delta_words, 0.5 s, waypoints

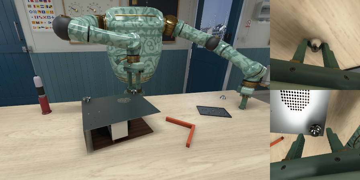R -8 210 632, 1 100 -1, -65 1 76, 52. L 623 352 654, 0 100 0, -73 0 -69, 35. Base. Camera 364, 0 35 94, 100 1 0

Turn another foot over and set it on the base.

R right 0 L up 12 near 1 tipaway 0 close 2 B500500500
